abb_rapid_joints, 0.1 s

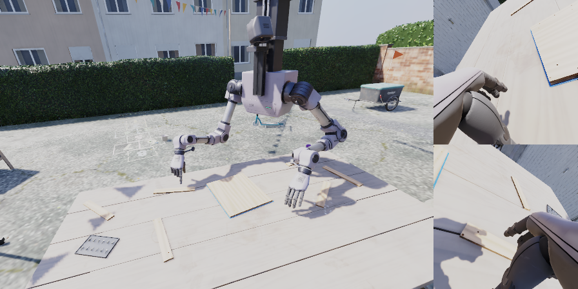R joints 16 7 92 29 -78 -35, 547 -251 59, 0 0 -100, 80 60 0, 72, tips 15 -12 123, 26 105 125, 5 44 74, -11 40 66, -27 37 59. L joints -40 29 130 8 -52 23, 287 346 53, 0 0 -100, -100 0 0, 96, tips 15 12 123, 26 -105 124, 5 -106 125, -16 -106 122, -40 -102 103. Torso joints 467. Base. Camera 1122 645 734, -65 -64 -41, -69 72 -5
T_ROB_R: MoveAbsJ [15.8,7.1,92.1,28.6,-77.7,-35.3], vmax, fine, tool0;
T_ROB_R: g_MoveTo 71.5;
T_ROB_R: Set_thumb [15.0,-12.2,123.0];
T_ROB_R: Set_index [25.9,105.1,124.6];
T_ROB_R: Set_middle [5.0,43.6,74.2];
T_ROB_R: Set_ring [-11.3,40.3,66.0];
T_ROB_R: Set_little [-27.0,37.4,59.2];
T_ROB_L: MoveAbsJ [-40.3,28.8,130.3,7.8,-51.7,23.4], vmax, fine, tool0;
T_ROB_L: g_MoveTo 96.0;
T_ROB_L: Set_thumb [15.0,12.0,123.1];
T_ROB_L: Set_index [25.9,-105.4,124.4];
T_ROB_L: Set_middle [5.0,-106.2,125.3];
T_ROB_L: Set_ring [-16.1,-106.3,121.7];
T_ROB_L: Set_little [-39.7,-102.0,103.2];
Set_torso [467.5];
Set_base [0.0,0.0,0.0];

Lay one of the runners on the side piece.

T_ROB_R: MoveAbsJ [17.1,6.1,89.3,27.8,-76.4,-36.3], vmax, fine, tool0;
T_ROB_R: g_MoveTo 62.2;
T_ROB_R: Set_thumb [15.0,-4.5,124.1];
T_ROB_R: Set_index [24.9,97.4,125.6];
T_ROB_R: Set_middle [5.0,43.5,74.8];
T_ROB_R: Set_ring [-11.1,40.3,65.9];
T_ROB_R: Set_little [-26.7,37.5,59.1];
T_ROB_L: MoveAbsJ [-40.3,28.9,130.2,7.8,-51.6,23.4], vmax, fine, tool0;
Set_base [-0.1,0.0,0.0];
